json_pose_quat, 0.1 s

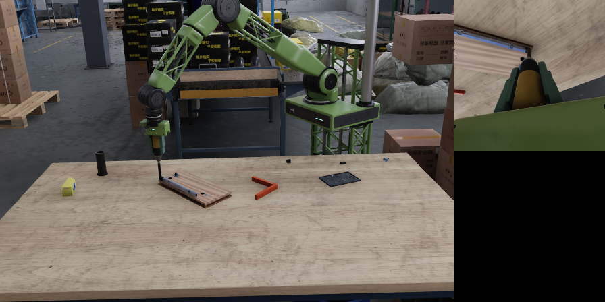R 964 27 149, -3 -3 -100, 66 -75 1, 34. Base. Camera 1625 1703 845, -47 -80 -37, -85 52 -3
{"arm": {"position": [0.964, 0.027, 0.149], "rotation": [0.010, 0.935, 0.354, -0.018], "gripper": 0.034}, "base": [0.000, 0.000, 0.000]}

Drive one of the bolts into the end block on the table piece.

{"arm": {"position": [0.964, 0.027, 0.146], "rotation": [0.009, 0.935, 0.353, -0.017], "gripper": 0.023}}
